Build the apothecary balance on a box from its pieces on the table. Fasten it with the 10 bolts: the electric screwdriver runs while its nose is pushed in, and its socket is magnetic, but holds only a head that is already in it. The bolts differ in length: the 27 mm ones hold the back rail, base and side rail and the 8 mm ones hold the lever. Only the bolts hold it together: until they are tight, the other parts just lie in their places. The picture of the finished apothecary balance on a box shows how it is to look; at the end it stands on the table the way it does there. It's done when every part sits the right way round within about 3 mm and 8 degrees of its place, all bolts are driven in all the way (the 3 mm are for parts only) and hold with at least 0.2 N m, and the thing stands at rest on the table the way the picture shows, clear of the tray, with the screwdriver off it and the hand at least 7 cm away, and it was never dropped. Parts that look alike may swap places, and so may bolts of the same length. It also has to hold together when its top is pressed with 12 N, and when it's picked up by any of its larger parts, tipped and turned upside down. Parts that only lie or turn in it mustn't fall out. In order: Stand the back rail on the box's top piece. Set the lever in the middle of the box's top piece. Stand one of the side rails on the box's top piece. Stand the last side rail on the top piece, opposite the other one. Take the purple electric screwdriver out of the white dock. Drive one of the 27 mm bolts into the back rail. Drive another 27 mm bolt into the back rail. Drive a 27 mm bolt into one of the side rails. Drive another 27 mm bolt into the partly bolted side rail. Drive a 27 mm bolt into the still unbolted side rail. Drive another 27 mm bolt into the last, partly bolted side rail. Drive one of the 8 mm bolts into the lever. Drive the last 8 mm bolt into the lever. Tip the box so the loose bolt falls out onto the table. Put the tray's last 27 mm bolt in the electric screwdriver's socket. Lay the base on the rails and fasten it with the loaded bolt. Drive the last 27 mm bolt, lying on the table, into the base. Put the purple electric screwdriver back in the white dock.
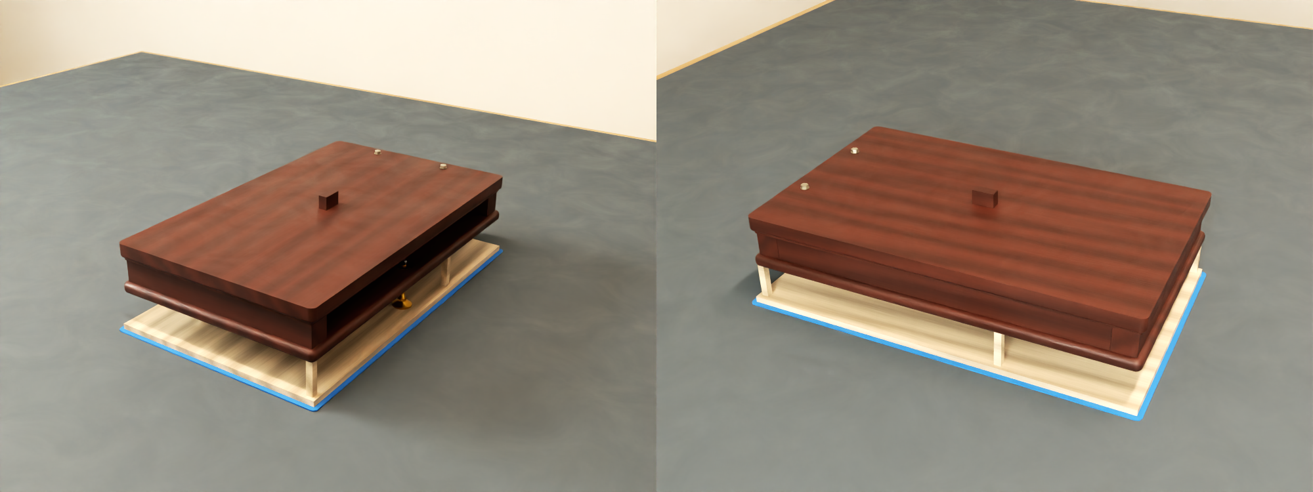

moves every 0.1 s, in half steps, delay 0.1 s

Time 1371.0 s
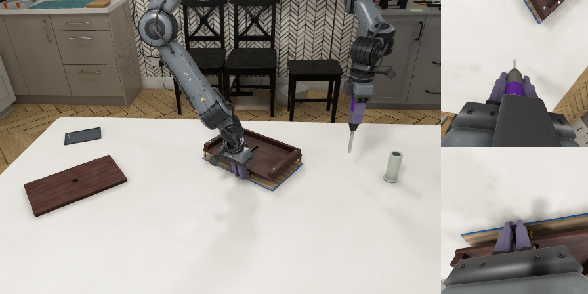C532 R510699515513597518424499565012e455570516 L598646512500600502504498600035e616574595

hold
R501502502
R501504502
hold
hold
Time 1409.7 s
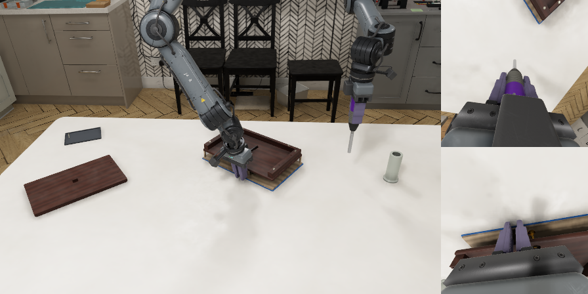C532 R510700514514597518424499565012e455571516 L598646512500600502504498600035e616574595

R500504500
R498504501
R498504501500500500500
hold
R496504500
hold
R495504498
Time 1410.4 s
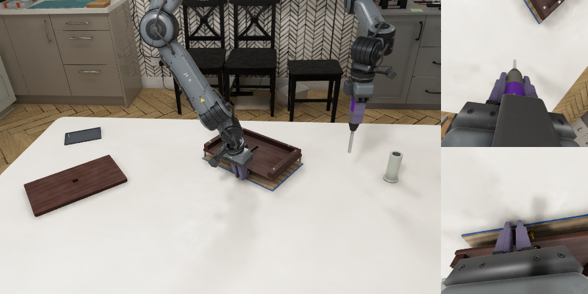C532 R510700514515597518424500565013e455571516 L598646512500600502504498600035e616574595

R493502498
hold
hold
R496502500
hold
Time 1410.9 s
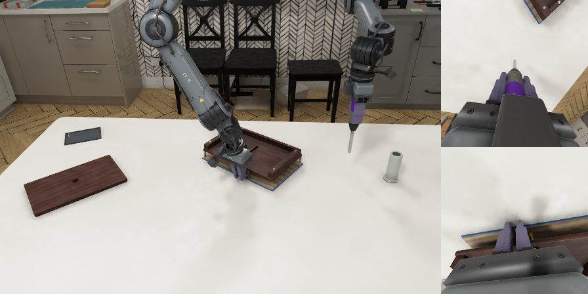C532 R509700514515597518424499565013e455570516 L598646512500600502504498600035e616574595

R496502500
R496504500
hold
R497504499
hold
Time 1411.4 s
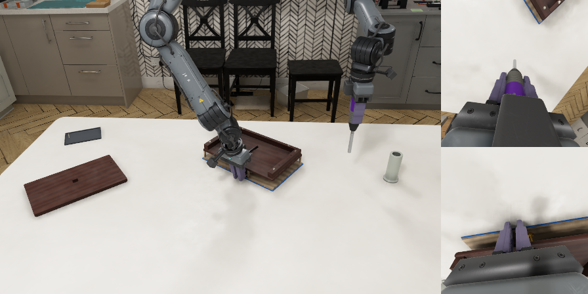C532 R508701514514597518424499565012e455570516 L598646512500600502504498600035e616574595

hold
hold
hold
R500500500
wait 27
R500498500
R497494499
R497494499
R499494498498500501500
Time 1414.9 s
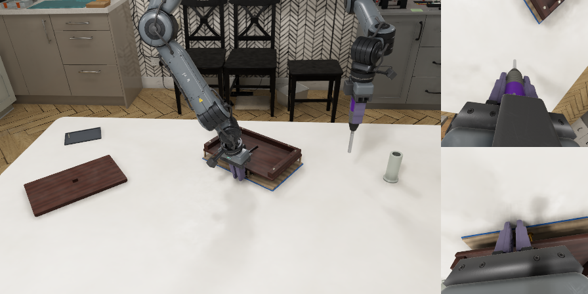C532 R508700514514597518424499565012e454570516 L598646512500600502504498600035e616574595

R506494498495500504500
R506494498492500507500
R507492495488500509500
R505490492485500512500
R505490492485500512500
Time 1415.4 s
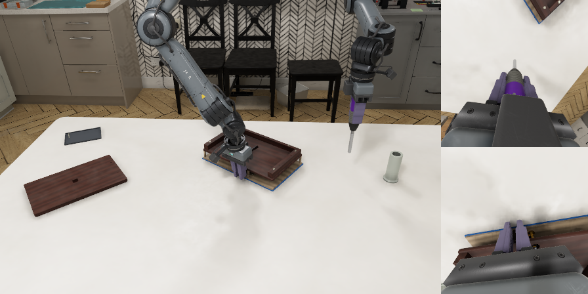C532 R509698513508599511424499565012e453570517 L598646512500600502504498600035e616574595

R505492496487500511500
R503494497488500509500
R503496497493500505500
R499500498497500503500
hold
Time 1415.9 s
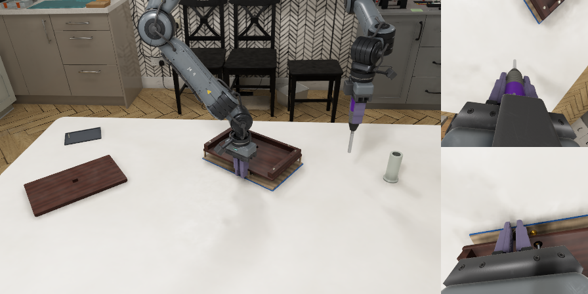C532 R510696511500600501424499565012e453570518 L598646512500600502504498600035e616574595

hold
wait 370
R502498499
R500492500
R497482497
R493468494
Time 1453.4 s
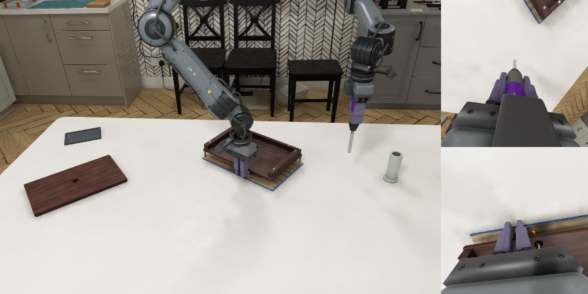C532 R510696511499600501424499565012e453570518 L598646512500600502504498600035e616574595

R493458492
R493448492 L498498501
R494442490500502500500 L493498505497502503500
R496448489500504500500 L484498508495506508500
R501458491500506500500 L476500516492510514500
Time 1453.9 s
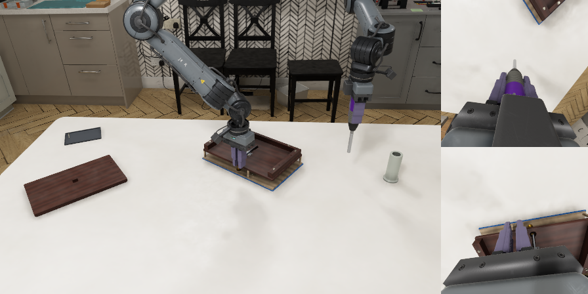C532 R508683509499600501424499566012e444564517 L597646513499600501505499600035e616574596

R508466493500510500500 L463500521488512520500
R513472495500512500500 L456498526488514524500
R513474495500512500500 L453496529486516525500
R511474496500514500500 L451496528485518527500
R513476499500514500500 L453496529485518527500
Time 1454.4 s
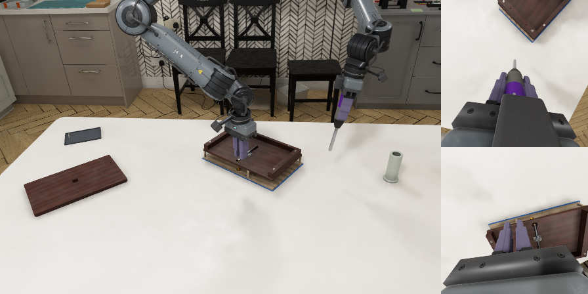C532 R510673507500600501431499572012e440562517 L587646519480598492516512598035e616570605

R512476498500512500500 L453498529485516527500
R512476498500512500500 L451496530483518528500
R513476495500514500500 L451494530483518528500
R511476496500514500500 L453494529484516525500
R513476495500512500500 L454494531484516525500
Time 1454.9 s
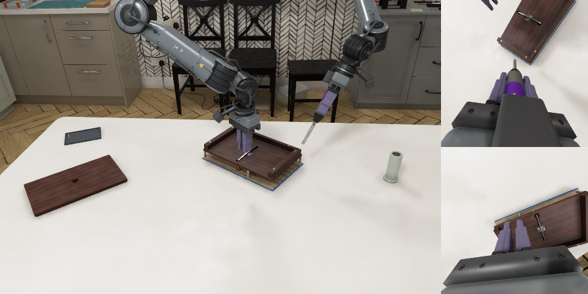C532 R513667506500600501441499581012e440562520 L574645527453587483527532591035e619566613

R513474495500512500500 L454492531485518527500
R515474494500514500500 L454492531485518527500
R512474493501514502500 L454494531485518527500e500500500
R511476496500512500500 L453494533485518527500
R514476497500512500500 L455494533485516527500
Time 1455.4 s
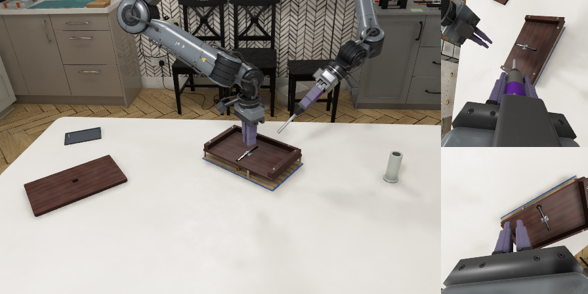C532 R517659505500600501452499588012e441564524 L561644535430569481530552580035e620564615

R511476496500514500500 L457496532485516527500
R512476498500514500500 L457494534484518525500
R507476497500512500500 L455492534486518525500
R507480497500510500500 L460492530488514524500
R509482496500510500500 L466492524489512521500
